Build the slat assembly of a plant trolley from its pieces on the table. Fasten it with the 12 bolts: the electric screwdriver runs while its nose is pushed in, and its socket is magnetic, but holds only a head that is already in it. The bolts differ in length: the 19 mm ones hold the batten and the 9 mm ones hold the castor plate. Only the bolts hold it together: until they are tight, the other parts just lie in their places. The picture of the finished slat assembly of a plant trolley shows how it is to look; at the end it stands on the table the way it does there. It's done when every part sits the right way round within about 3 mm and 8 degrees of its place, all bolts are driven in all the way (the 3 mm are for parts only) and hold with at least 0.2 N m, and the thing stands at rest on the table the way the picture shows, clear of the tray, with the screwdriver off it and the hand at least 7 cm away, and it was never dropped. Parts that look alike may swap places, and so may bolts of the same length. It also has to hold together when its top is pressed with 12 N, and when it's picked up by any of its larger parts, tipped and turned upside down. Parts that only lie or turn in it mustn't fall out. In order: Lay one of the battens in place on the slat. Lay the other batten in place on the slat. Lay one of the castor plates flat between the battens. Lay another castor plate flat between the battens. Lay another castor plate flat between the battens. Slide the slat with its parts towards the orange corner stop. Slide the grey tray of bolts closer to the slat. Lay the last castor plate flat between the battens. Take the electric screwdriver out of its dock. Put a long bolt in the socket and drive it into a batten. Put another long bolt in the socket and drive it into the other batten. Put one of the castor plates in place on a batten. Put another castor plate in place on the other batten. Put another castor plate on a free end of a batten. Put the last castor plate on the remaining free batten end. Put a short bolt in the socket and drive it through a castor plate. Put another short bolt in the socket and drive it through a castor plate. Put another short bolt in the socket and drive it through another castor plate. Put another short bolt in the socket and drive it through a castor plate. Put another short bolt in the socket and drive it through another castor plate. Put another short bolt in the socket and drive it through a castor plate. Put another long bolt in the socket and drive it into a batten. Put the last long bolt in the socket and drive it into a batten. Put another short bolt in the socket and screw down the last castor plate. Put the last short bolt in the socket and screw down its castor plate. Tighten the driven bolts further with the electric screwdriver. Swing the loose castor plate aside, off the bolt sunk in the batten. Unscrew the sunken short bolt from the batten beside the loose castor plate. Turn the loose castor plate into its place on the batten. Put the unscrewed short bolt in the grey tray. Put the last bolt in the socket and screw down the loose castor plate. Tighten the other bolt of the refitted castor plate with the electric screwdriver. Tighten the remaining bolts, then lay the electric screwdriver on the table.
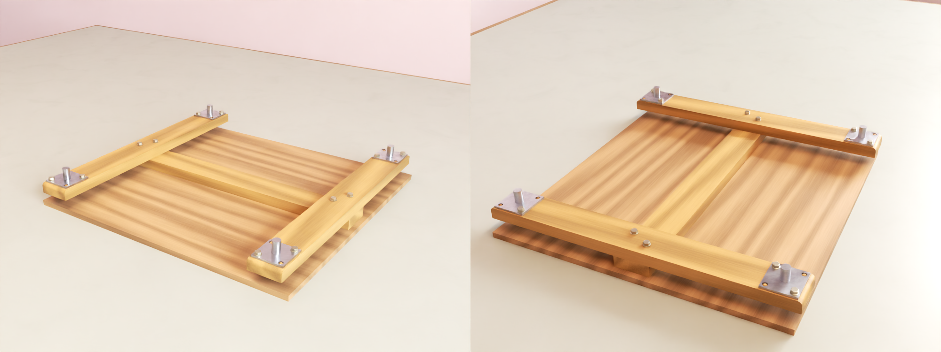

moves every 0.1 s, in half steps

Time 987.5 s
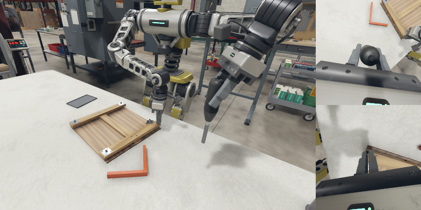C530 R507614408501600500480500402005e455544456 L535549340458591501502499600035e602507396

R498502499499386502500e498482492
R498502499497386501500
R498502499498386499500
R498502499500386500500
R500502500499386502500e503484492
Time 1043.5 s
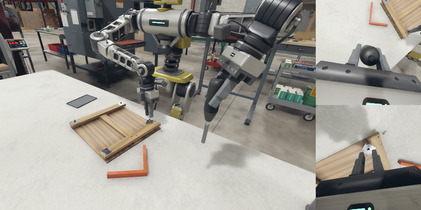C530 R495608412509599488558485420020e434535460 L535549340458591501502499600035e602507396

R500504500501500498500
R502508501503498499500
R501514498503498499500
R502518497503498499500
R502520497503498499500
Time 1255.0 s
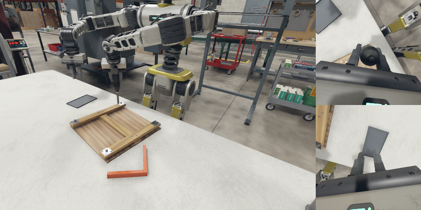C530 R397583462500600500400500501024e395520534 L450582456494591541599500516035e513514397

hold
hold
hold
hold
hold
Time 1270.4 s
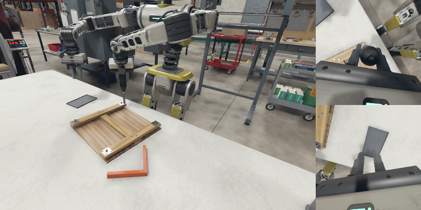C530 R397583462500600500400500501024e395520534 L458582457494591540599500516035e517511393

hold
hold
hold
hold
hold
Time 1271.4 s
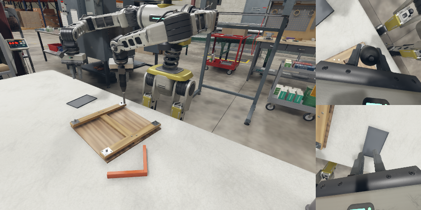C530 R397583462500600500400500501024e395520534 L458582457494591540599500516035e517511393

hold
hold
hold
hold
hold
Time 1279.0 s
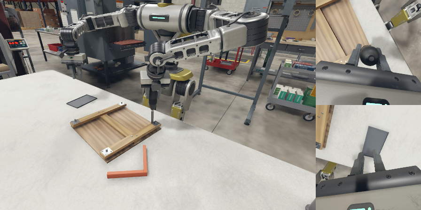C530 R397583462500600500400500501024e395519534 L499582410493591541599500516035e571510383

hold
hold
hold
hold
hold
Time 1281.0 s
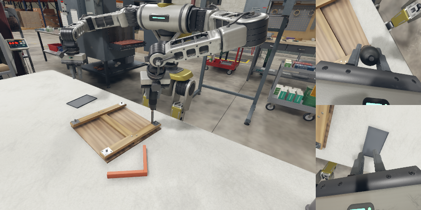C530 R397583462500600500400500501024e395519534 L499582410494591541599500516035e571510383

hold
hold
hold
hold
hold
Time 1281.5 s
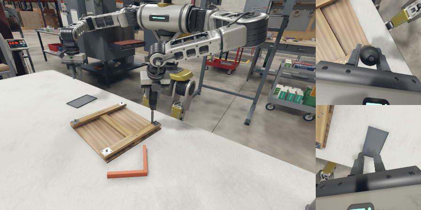C530 R397583462500600500400500501024e395519534 L499582410494591541599500516035e571510383

hold
hold
hold
hold
hold
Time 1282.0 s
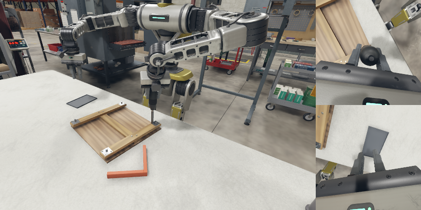C530 R397583462500600500400500501024e395519534 L499582410494591541599500516035e571510383

hold
hold
hold
hold
hold
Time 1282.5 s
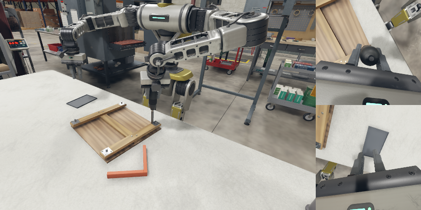C530 R397583462500600500400500501024e395519534 L499582410494591541599500516035e571510383

hold
hold
hold
hold
hold
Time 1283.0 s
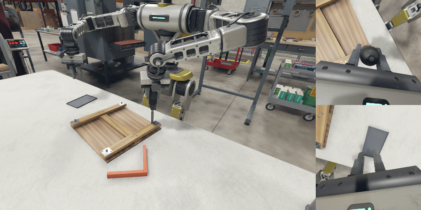C530 R397583462500600500400500501024e395519534 L499582410494591541599500516035e571510383

hold
hold
hold
hold
hold
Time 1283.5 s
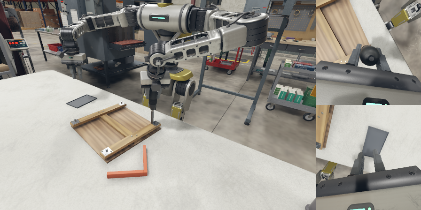C530 R397583462500600500400500501024e395519534 L499582410494591541599500516035e571510383

hold
hold
hold
hold
hold
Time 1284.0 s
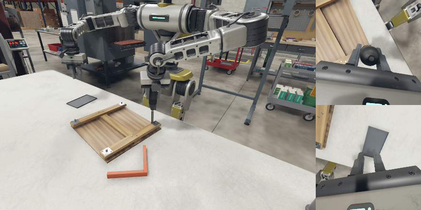C530 R397583462500600500400500501024e395519534 L499582410494591541599500516035e571510383

hold
hold
hold
hold
hold
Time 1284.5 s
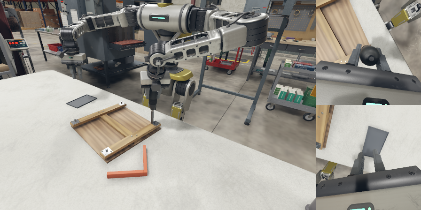C530 R397583462500600500400500501024e395519534 L499582410494591541599500516035e571510383

hold
hold
hold
hold
hold
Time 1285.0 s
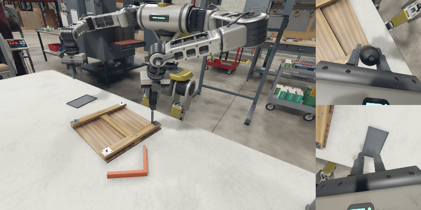C530 R397583462500600500400500501024e395519534 L499582410494591541599500516035e571510383

hold
L501506503
L501498503
L506494499504500505500
L514496492509500512500
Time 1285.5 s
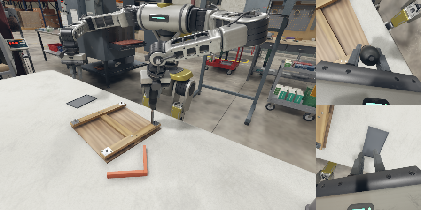C530 R397583462500600500400500501024e395519534 L499581410493591542599501516035e572510383

L524498484515500521500
L530498478519500526500
L534502476523500528500
L534504476522502530500
L530504478518500525500
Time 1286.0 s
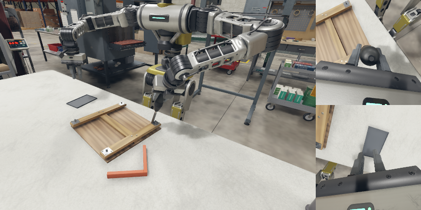C530 R397583462500600500400500501024e395519534 L507582404472578557596521518035e588514389

L520500487511500516500
L510492492505500508500
L504486498
L501478498
L501470498
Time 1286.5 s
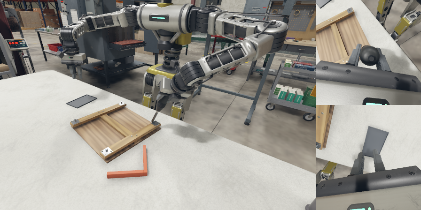C530 R397583462500600500400500501024e395519534 L509580402466572560594527519035e592515391

L500464500499502497500e503482499
L499466506496502495500
L494474513493500489500
L495488516489498484500
L493498519485500479500
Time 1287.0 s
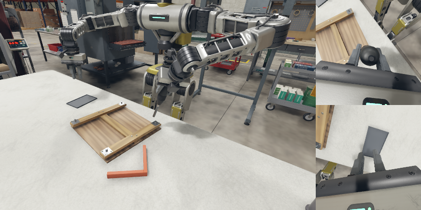C530 R397583462500600500400500501024e395519534 L509573404473578556596521518035e591511390

L492508524482502475500
L492510524481500474500
L495508520483500478500e461486483
L495506516487500483500
L496502510491500488500
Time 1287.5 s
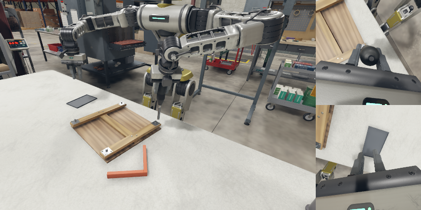C530 R397583462500600500400500501024e395520534 L507575410490590543599503516035e582508386

L499500506495500492500
hold
hold
hold
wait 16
L500502500
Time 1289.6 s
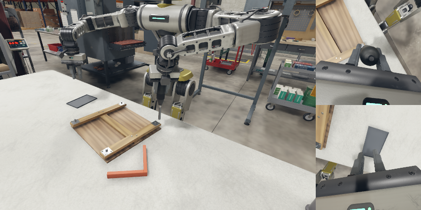C530 R397583462500600500400500501024e395520534 L507575410493591541599500516035e580508385

L500510500
L499516502
L499516502
L499514502
L500510500
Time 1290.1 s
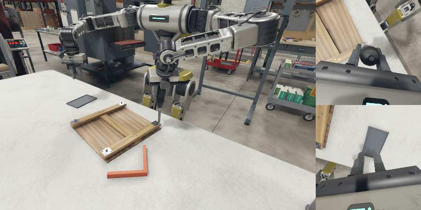C530 R397583462500600500400500501024e395520534 L507579411493591541599500516035e580509385

L500506500
L499502502
L499500502
L499502497
L501502494
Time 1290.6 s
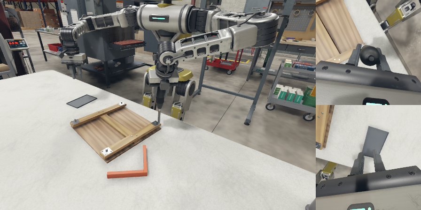C530 R397583462500600500400500501024e395520534 L506580411493591541599500516035e579510385

L502502497
L503502502
L499502502
L498502499
L499502497
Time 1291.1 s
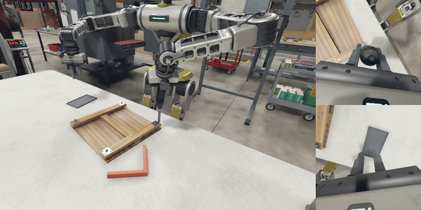C530 R397583462500600500400500501024e395520534 L506580410494591541599500516035e579510385

L501502498
hold
L500504500
L500510500
L500514500
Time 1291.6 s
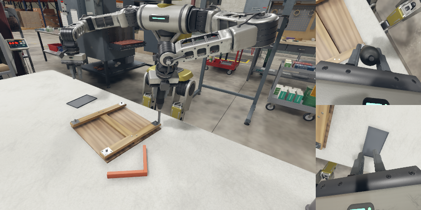C530 R397583462500600500400500501024e395520534 L507581410493591541599500516035e579510385

L500514500
L500514500
hold
hold
hold
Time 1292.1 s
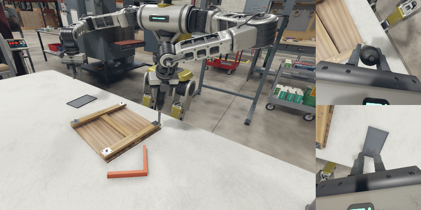C530 R397583462500600500400500501024e395520534 L507582410494591541599500516035e579511385

hold
hold
hold
hold
hold
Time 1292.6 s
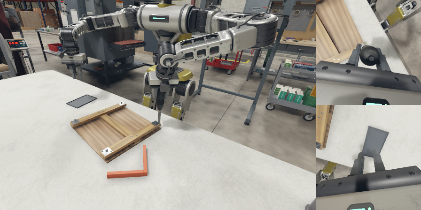C530 R397583462500600500400500501024e395520534 L507582410494591541599500516035e579511385

hold
hold
hold
hold
hold
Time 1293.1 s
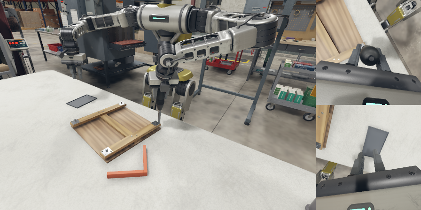C530 R397583462500600500400500501024e395520534 L507582410494591541599500516035e579511385

hold
hold
hold
hold
hold
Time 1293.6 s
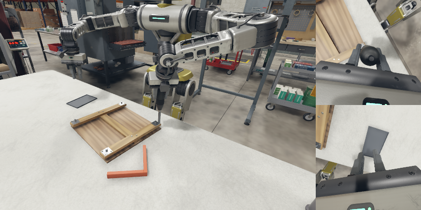C530 R397583462500600500400500501024e395520534 L507582410494591541599500516035e579511385

hold
hold
hold
hold
hold
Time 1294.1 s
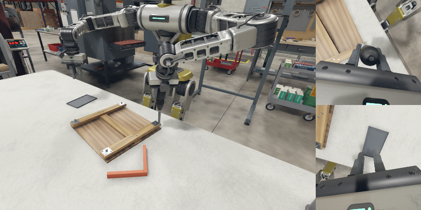C530 R397583462500600500400500501024e395520534 L507582410494591541599500516035e579511385

hold
hold
hold
hold
hold
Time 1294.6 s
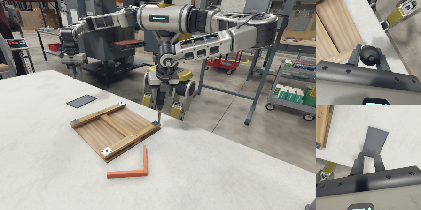C530 R397583462500600500400500501024e395520534 L507582410494591541599500516035e579511385

hold
hold
hold
hold
hold
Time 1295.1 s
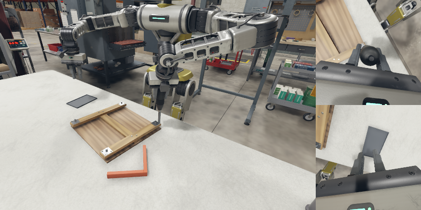C530 R397583462500600500400500501024e395520534 L507582410494591541599500516035e579511385

hold
hold
hold
hold
hold
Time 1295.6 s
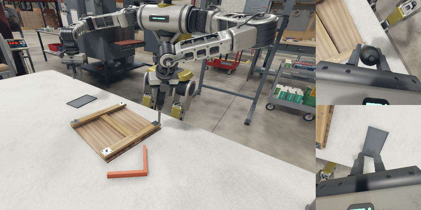C530 R397583462500600500400500501024e395520534 L507582410494591541599500516035e579511385

hold
hold
hold
hold
hold
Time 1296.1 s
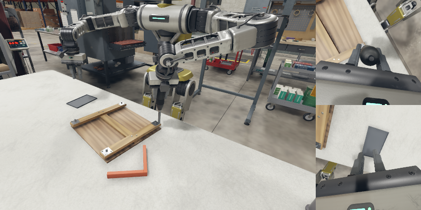C530 R397583462500600500400500501024e395520534 L507582410494591541599500516035e579511385

hold
hold
hold
hold
hold
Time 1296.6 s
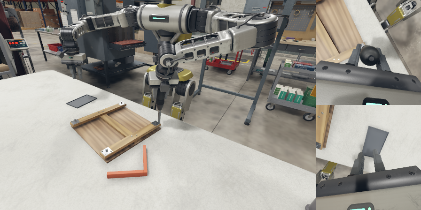C530 R397583462500600500400500501024e395520534 L507582410494591541599500516035e579511385

hold
hold
hold
hold
hold
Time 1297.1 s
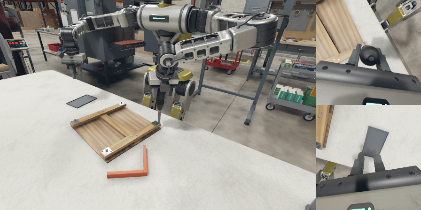C530 R397583462500600500400500501024e395520534 L507582410494591541599500516035e579511385

hold
hold
hold
hold
hold
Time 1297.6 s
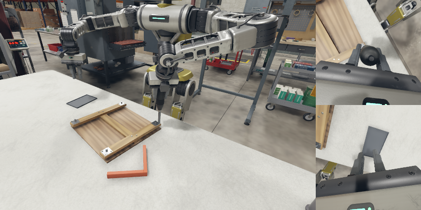C530 R397583462500600500400500501024e395520534 L507582410494591541599500516035e579511385

hold
hold
L500502500
L500496500
L506494494505500508500
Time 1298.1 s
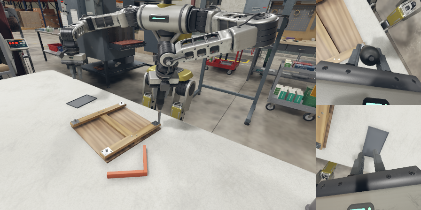C530 R397583462500600500400500501024e395520534 L507581410493591541599500515035e579510385

L517496487509500515500
L526500481516500524500
L534500476520500529500
L536504475522500530500
L534506476520500529500
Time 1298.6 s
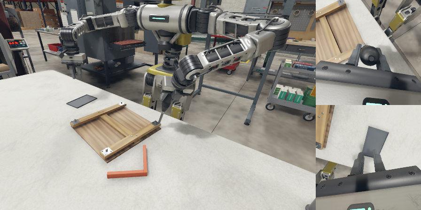C530 R397583462500600500400500501024e395520534 L515582404473578556596521518035e594513391

L525504482513500520500
L514498490507500511500
L506490494
L502484497
L501476498
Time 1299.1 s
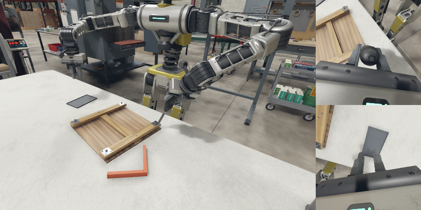C530 R397583462500600500400500501024e395520534 L517580402467573560594527519035e598514394

L500466500e506484501
L501458494496500500500
L503460483489500498500
L508470472482498496500
L511480462475498494500
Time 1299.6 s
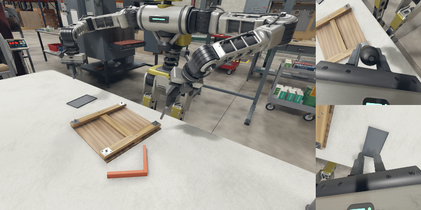C530 R397583462500600500400500501024e395520534 L519571398468579552595527517035e600510395

L516486456469498493500
L518490452466498491500
L516490451465496492500
L514490450465496492500
L517488449465496492500
